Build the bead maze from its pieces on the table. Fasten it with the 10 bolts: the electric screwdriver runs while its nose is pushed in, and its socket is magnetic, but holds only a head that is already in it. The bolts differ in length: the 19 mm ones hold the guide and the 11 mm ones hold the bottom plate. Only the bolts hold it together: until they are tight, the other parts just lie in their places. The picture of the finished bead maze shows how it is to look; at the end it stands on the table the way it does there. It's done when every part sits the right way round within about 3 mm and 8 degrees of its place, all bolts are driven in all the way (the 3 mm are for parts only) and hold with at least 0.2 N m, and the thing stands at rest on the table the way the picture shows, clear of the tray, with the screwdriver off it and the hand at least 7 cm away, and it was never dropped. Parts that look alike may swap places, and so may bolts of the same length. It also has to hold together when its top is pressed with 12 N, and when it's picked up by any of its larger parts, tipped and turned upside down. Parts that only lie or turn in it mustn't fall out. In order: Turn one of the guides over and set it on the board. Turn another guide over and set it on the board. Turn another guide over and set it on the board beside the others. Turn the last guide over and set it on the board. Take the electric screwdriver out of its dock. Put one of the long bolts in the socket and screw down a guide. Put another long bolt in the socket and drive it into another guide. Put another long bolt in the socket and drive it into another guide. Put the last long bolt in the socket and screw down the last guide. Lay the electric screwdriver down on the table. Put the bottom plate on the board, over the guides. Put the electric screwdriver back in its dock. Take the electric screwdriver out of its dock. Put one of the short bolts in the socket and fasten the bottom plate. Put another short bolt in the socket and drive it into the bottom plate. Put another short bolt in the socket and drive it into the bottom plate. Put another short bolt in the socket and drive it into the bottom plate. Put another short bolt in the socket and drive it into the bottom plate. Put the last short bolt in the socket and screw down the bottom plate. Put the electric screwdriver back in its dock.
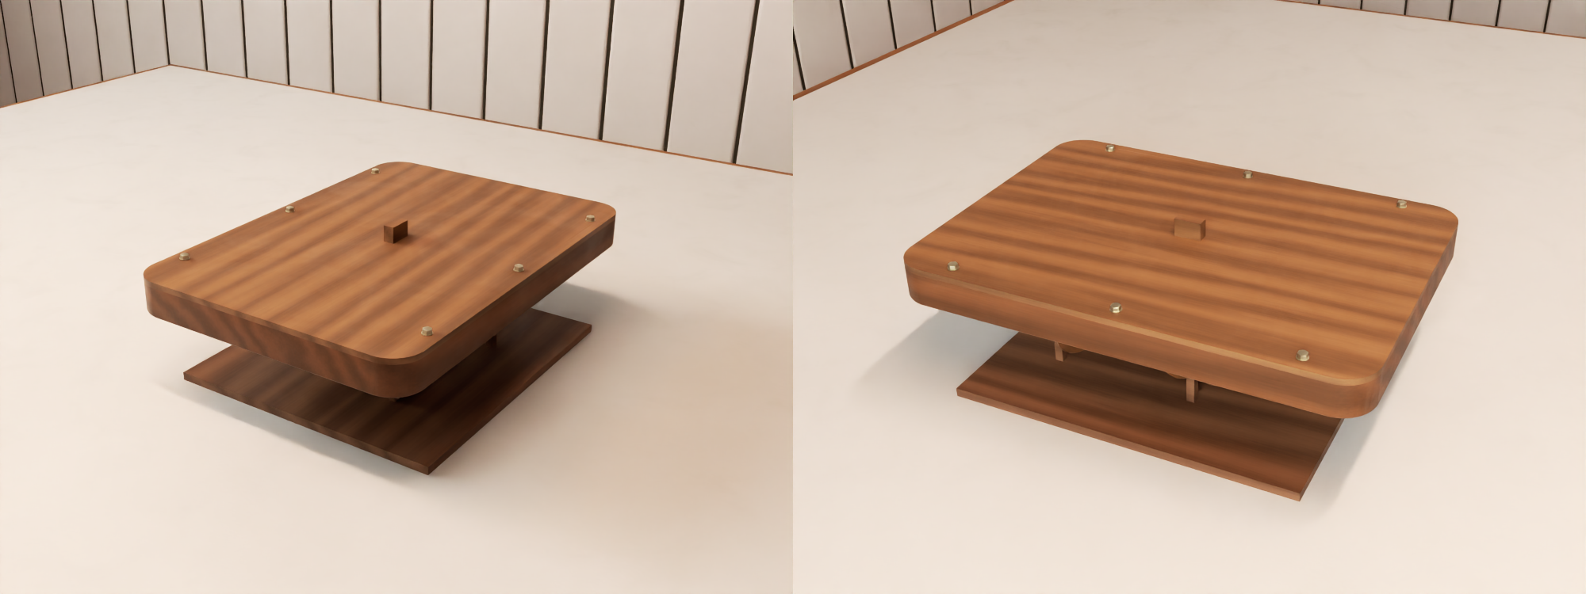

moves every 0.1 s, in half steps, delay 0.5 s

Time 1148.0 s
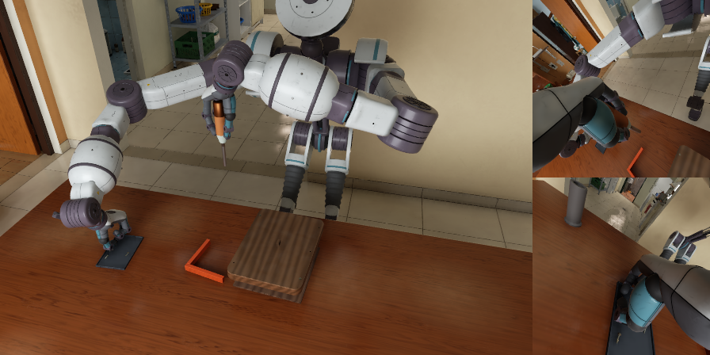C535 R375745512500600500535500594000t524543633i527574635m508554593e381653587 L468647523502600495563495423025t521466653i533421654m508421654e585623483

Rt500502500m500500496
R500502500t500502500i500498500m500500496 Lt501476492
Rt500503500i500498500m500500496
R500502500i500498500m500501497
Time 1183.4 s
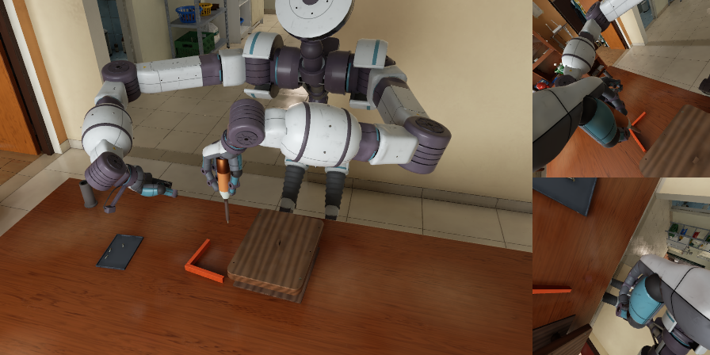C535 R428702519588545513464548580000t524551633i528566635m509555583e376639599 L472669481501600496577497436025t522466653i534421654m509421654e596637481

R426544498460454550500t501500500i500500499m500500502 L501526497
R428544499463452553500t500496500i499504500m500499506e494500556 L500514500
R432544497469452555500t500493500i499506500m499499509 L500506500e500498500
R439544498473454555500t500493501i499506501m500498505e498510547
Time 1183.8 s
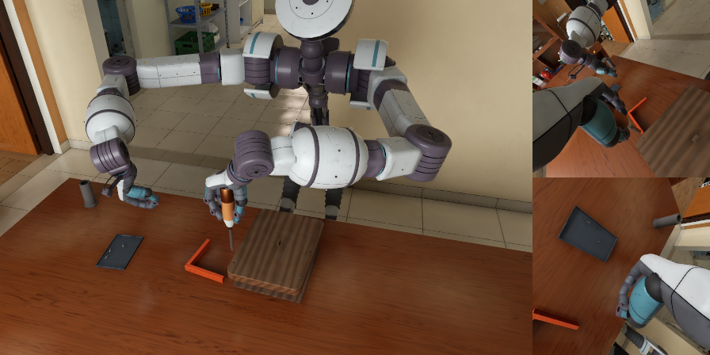C535 R409712519567573514430556544000t524551633i528566635m509555583e374638610 L475681467503600497581496442025t522466653i534421654m509421654e597643481

R452542497479460548500m500500503 L500492500
R463552502483470539500m500501502
R478550500490482525500
R490546498493490512500
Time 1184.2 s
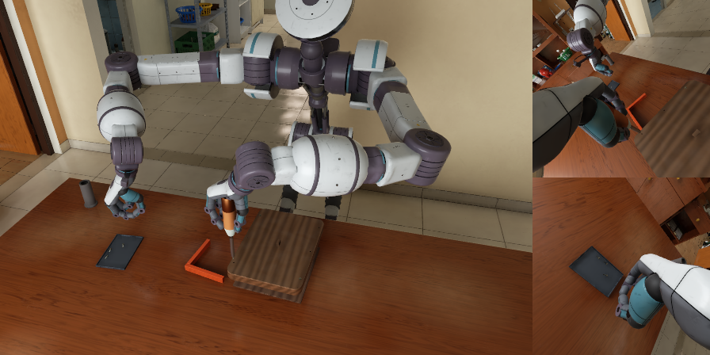C535 R392722518534593509406534504000t524549633i527568635m509554587e372639621 L475687466503600496581495442025t522466653i534421654m508421654e598646482

R496534497
R499524503
R501510502
hold
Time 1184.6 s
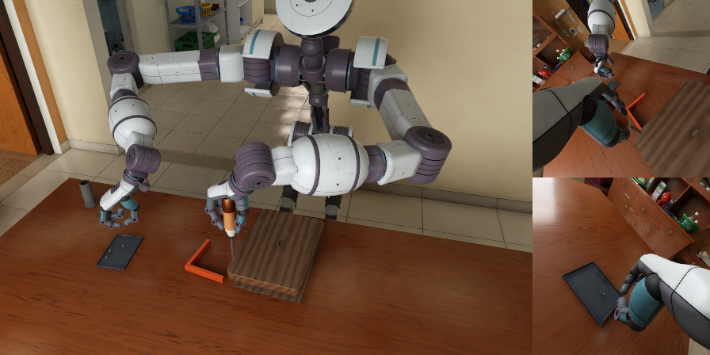C535 R381732518503600502403504477000t524543634i527573636m509554592e372641628 L475687466503600496581495442025t522466653i534421654m508421654e598645482

hold
hold
hold
R500500500
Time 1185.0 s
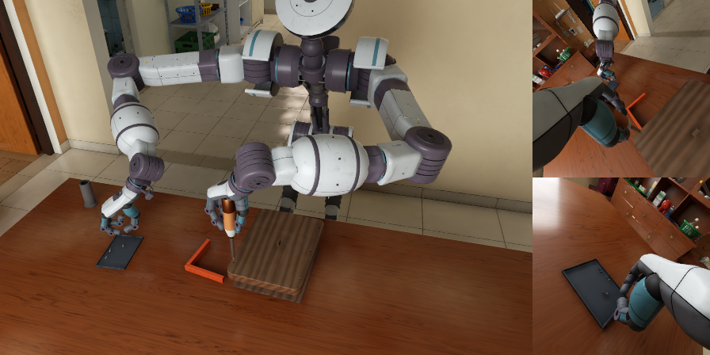C535 R380738517500600500403500474000t524543634i527573636m509554592e372643628 L475687466503600496581495442025t522466653i534421654m508421654e598645482

hold
hold
hold
hold
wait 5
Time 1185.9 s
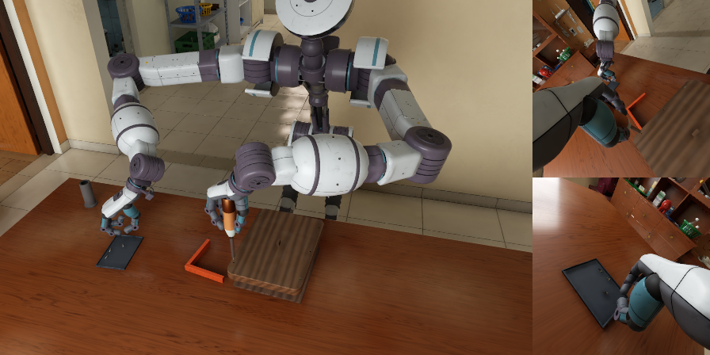C535 R380738517500600500403500474000t524543634i527573636m509554592e372643628 L475687466503600496581495442025t522466653i534421654m508421654e598645482

hold
hold
hold
hold
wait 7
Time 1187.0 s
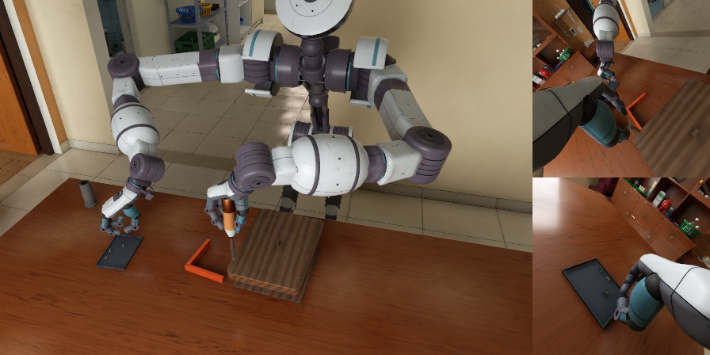C535 R380738517500600500403500474000t524543634i527573636m509554592e372643628 L475687466503600496581495442025t522466653i534421654m508421654e598645482

hold
hold
hold
hold
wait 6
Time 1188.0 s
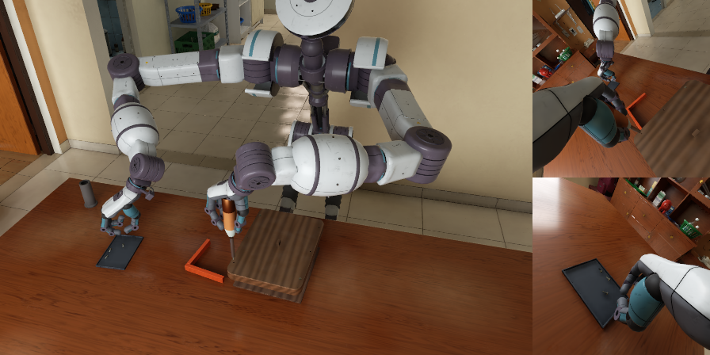C535 R380738517500600500403500474000t524543634i527573636m509554592e372643628 L475687466503600496581495442025t522466653i534421654m508421654e598645482

Lt501475492
hold
hold
hold
Lt502475492
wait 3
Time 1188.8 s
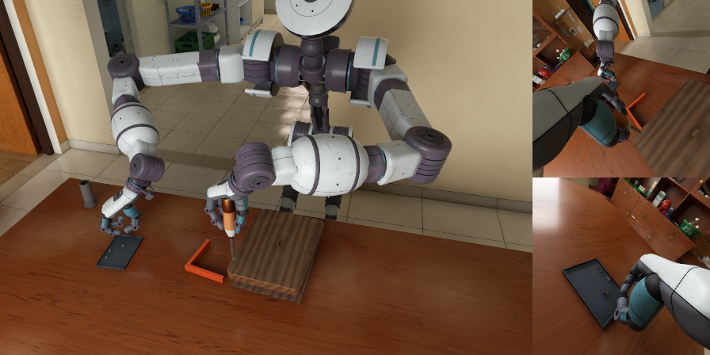C535 R380738517500600500403500474000t524543634i527573636m509554592e372643628 L475687466503600496581495442025t521466653i534421654m508421654e598645482

hold
hold
hold
hold
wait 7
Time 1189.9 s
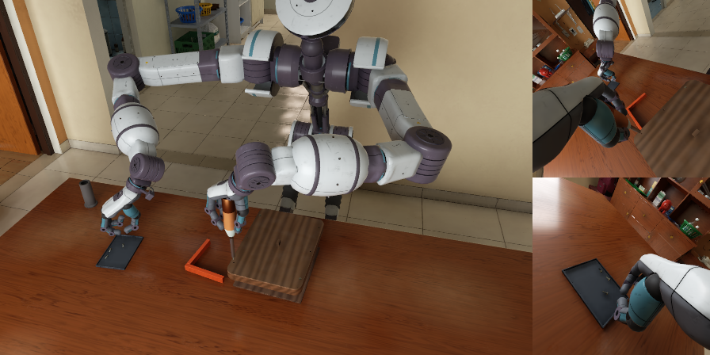C535 R380738517500600500403500474000t524543634i527573636m509554592e372643628 L475687466503600496581495442025t521466653i534421654m508421654e598645482

hold
L502500499
L501504497
L501506497
L499506498
L500506500
L500504500
L500502500
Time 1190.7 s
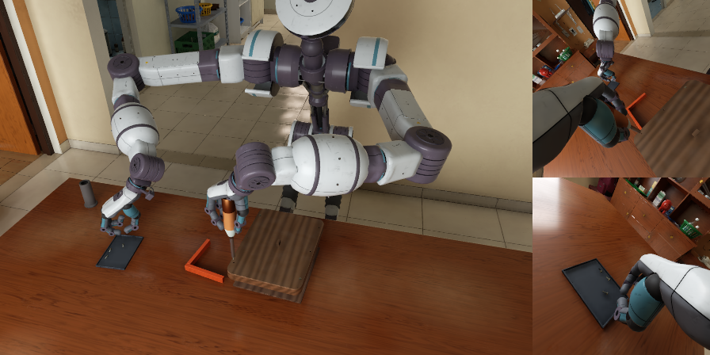C535 R380738517500600500403500474000t524543634i527573636m509554592e372643628 L475687466503600496581495442025t521466653i534421654m508421654e598645482

L500502500
hold
L500502500
L500502500
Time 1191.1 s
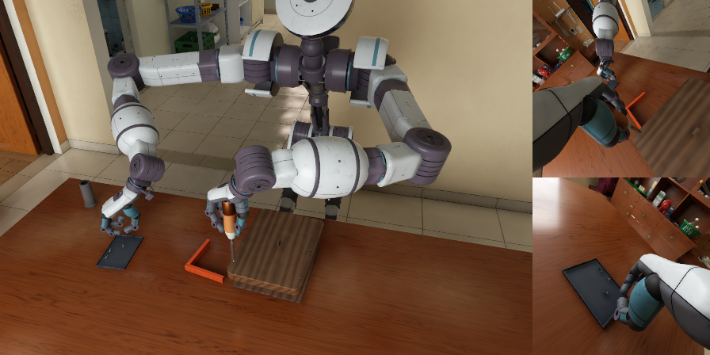C535 R380738517500600500403500474000t524543634i527573636m509554592e372643628 L476688466503600496581495442025t521466653i534421654m508421654e598646482

L501504502
L501502502
L500502500
L500502500
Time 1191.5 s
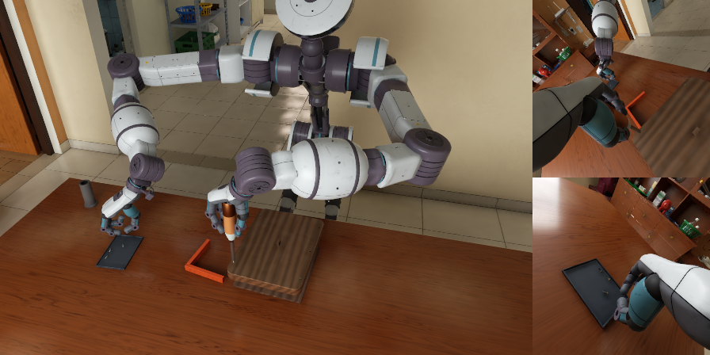C535 R380738517500600500403500474000t524543634i527573636m509554592e372643628 L476689466503600496581495442025t521466653i534421654m508421654e598646482

hold
L501500502
L500498500
hold
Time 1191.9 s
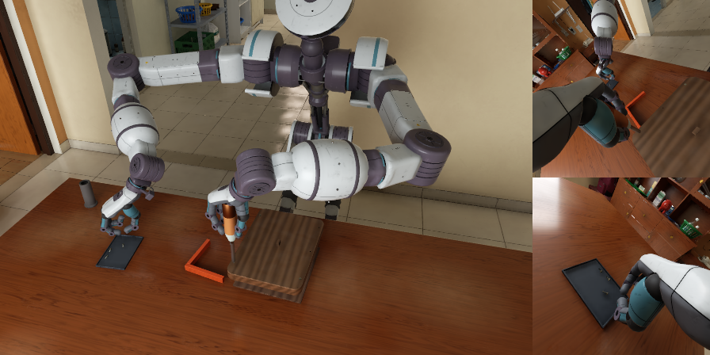C535 R380738517500600500403500474000t524543634i527573636m509554592e372643628 L476690466503600496581495442025t521466653i534421654m508421654e598647482

hold
hold
hold
hold
hold
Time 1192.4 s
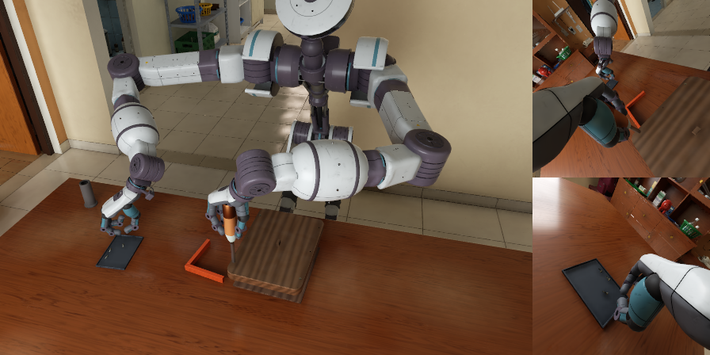C535 R380738517500600500403500474000t524543634i527573636m509554592e372643628 L476691465503600496581495442025t521466653i534421654m508421654e598647482

Lm501510496
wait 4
L501500502
L501504502
L500510500
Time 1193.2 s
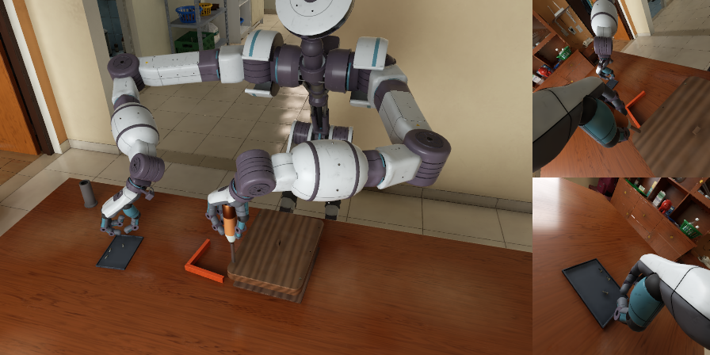C535 R380738517500600500403500474000t524543634i527573636m509554592e372643628 L475691465503600496581495442025t521466653i534421654m510421654e598647482

L500512500t503474492
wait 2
L500508500
L500510500
hold
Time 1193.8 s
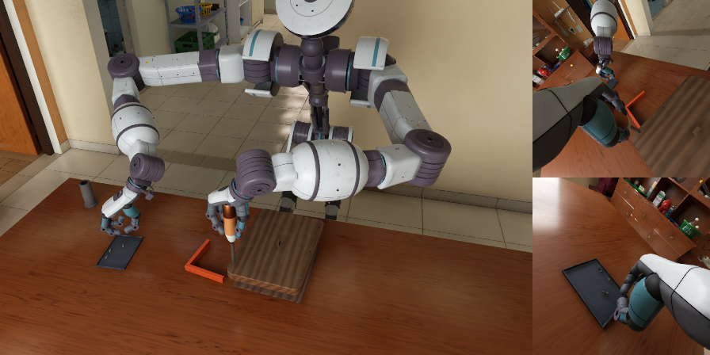C535 R380738517500600500403500474000t524543634i527573636m509554592e372643628 L476691466503600496581495442025t521466653i534421654m510421654e598647482

hold
L500510500
hold
L500510500m499509497
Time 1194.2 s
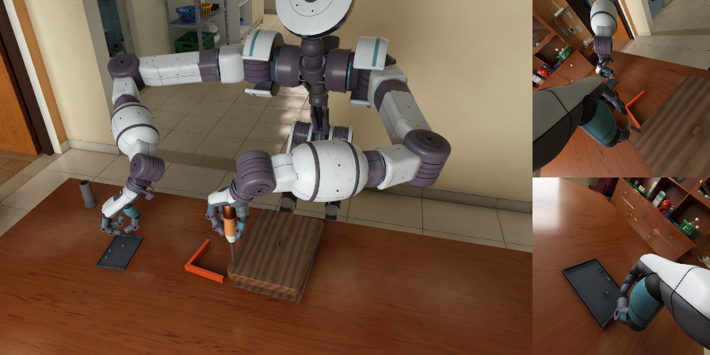C535 R380738517500600500403500474000t524543634i527573636m509554592e372643628 L475692466503600496581495442025t521466653i534421654m510421654e598648482

hold
L500510500502502499500
Lm500510497
L500510500
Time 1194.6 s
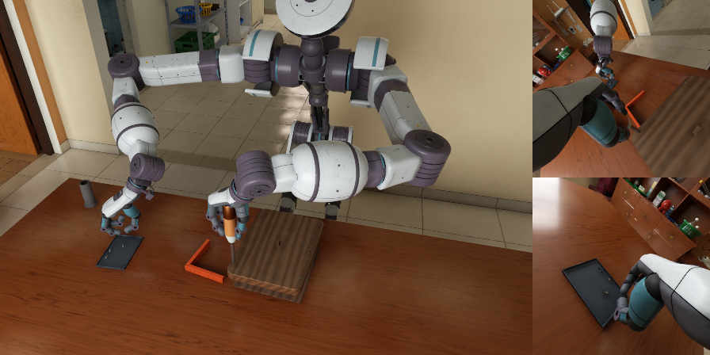C535 R380738517500600500403500474000t524543634i527573636m509554592e372643628 L475692466503600496581495442025t522466653i534421654m510421654e598648482

hold
L500510500
hold
L500512500
